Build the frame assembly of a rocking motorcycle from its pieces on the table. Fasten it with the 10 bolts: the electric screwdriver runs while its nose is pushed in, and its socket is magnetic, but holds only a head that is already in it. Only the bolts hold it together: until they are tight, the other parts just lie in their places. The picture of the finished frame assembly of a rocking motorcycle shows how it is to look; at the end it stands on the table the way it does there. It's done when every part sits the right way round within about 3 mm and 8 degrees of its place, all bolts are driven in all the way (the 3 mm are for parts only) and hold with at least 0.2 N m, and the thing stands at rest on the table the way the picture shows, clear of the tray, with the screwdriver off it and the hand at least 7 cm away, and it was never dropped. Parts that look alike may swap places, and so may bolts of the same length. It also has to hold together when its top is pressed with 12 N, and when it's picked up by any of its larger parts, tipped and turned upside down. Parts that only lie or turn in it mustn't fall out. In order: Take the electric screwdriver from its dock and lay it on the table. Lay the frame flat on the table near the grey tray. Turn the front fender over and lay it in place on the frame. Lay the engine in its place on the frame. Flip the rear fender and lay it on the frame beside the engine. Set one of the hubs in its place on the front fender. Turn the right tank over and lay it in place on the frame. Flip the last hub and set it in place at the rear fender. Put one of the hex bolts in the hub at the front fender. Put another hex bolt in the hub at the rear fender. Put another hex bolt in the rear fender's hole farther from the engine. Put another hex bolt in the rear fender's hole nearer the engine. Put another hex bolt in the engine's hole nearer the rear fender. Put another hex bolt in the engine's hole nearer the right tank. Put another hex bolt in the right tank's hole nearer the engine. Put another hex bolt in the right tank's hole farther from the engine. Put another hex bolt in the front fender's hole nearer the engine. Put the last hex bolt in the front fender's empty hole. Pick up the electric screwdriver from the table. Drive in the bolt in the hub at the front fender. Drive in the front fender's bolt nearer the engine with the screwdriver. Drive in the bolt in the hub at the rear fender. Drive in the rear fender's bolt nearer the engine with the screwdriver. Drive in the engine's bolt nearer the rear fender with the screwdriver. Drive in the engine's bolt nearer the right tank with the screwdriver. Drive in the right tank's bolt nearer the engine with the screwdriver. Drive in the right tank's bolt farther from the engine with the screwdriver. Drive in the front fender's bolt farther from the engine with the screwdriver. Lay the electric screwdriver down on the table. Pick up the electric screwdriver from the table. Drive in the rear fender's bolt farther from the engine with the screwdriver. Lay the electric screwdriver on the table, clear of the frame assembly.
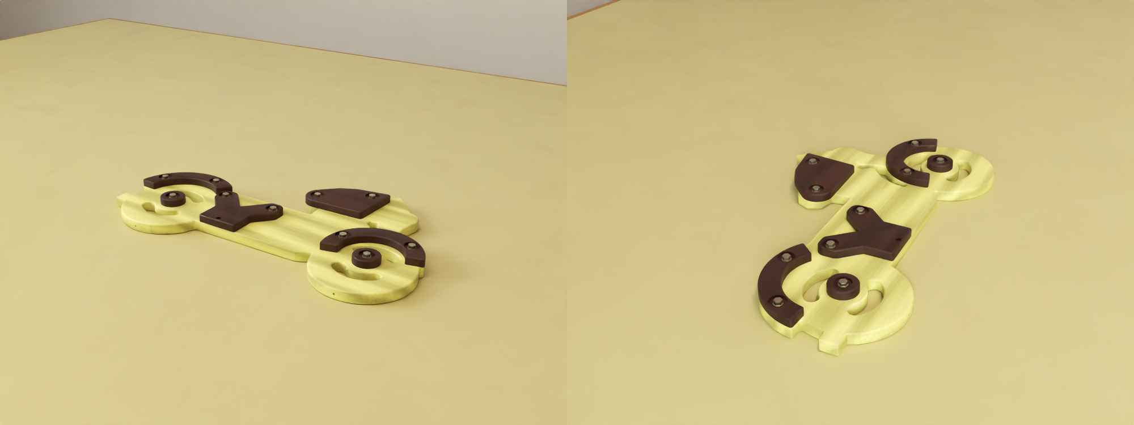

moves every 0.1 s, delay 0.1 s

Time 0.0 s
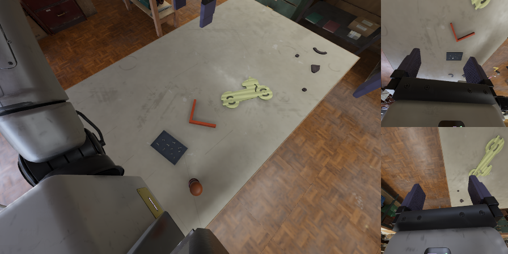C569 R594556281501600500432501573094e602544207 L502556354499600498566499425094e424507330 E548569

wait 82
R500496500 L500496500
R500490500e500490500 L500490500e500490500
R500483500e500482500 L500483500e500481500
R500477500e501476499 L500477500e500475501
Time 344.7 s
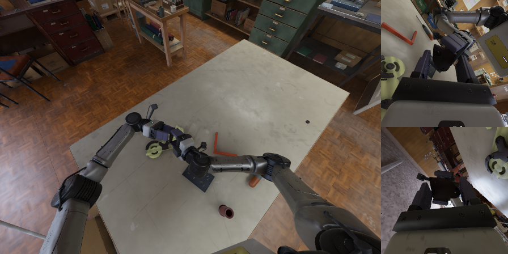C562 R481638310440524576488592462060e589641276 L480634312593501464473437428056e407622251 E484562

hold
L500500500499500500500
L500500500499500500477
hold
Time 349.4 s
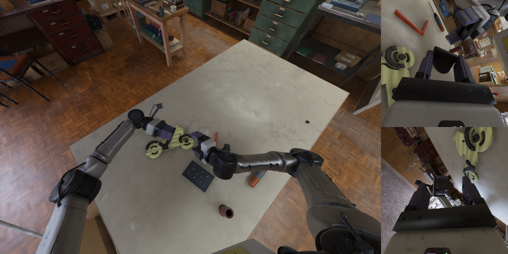C562 R507639305446551567509583444070e611629276 L481641315590526465489436424046e407619254 E484562

R535509514484496483500 L497530519510499534500
R536509514484497483500 L497530520510499534500
R536509514483497483500 L496529520510499533500
R535508512483496483500 L495528520510499533500e517475521
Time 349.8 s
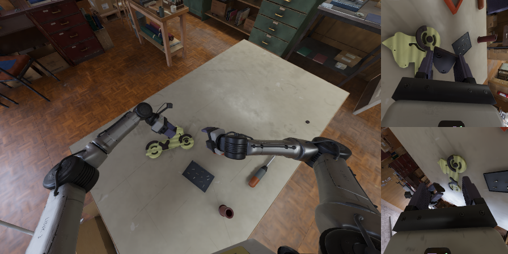C562 R522643310460577550531562428070e621614281 L479654323566570473518450416046e409608263 E484562

R534507511483496483500 L495527520510498534500
R535507511483496483500 L495527521511498534500
R535507512482496484500 L495527520511498532500
R535507511482496485500 L494527518510498530500
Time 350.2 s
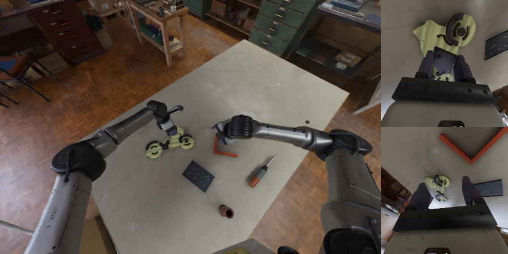C562 R538646315479594526548533418070e625603284 L477666332525596487539477411046e419599271 E484562

R530506510485496487500 L495525514508499524500
R525505508488497489500 L497524509506499516500
R518503505491498492500 L499521504503499508500
R511502503494499495500 L500516500501500503500
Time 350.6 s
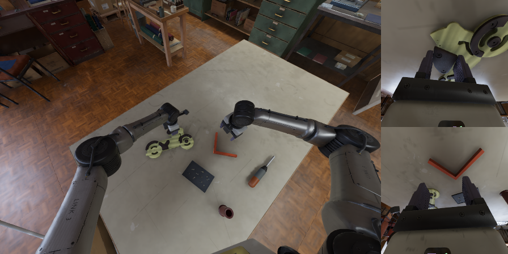C562 R550648319495600505555506417070e626599285 L475676338495600498544500410046e432599276 E484562

R505501502497499498500 L500509499
hold
L500501500
hold
hold
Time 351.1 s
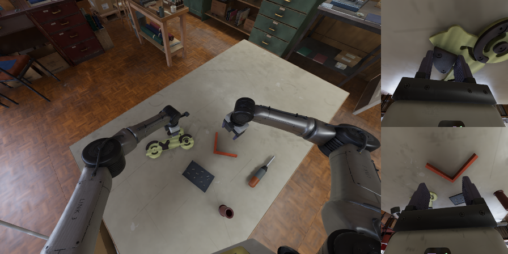C562 R552648319498600501557501418070e626598286 L475680338494600498544501410046e435601275 E484562

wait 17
L500501500500500499500
L501503500
L501504500500500499500
L501503500
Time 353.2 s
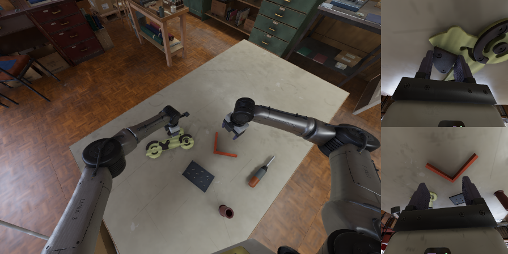C562 R552648319498600501557502418070e626598286 L475680338495600498544500410046e435602275 E484562

L501502500500500499500
L500502500
L500502500
hold
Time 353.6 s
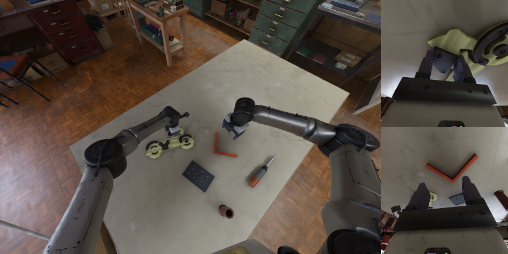C562 R552648319498600501557502418070e626598286 L476681338496600498543500410046e435602275 E484562

hold
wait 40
R501500500500500500503 L500501500500500500514
R507501501501500499500 L500501500500500500507
R514503503501500497494
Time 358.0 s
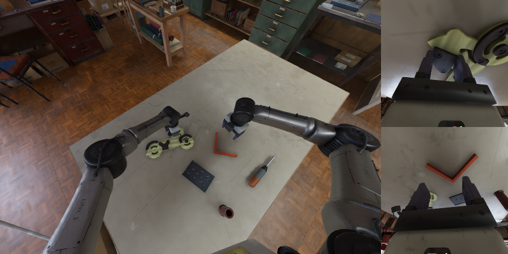C562 R552648319498600501557502418070e626598286 L476681338496600498543500410047e435602275 E484562

R527505506502500495500 L500496500
R537507509504501494485 L500489499e495490503
R545508511505501493500 L500480500
R548508512505500492486 L500475500
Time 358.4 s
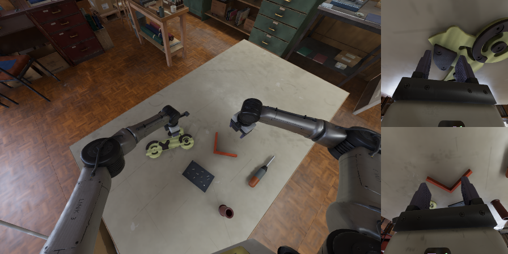C562 R565651322506600505556501417062e631596282 L476678338496600498543500410053e434601275 E484562

R550509513505500492500 L499479501
R551509513505500492495 L500486500
R551508512505500492500 L501493500
R550507512506500492495
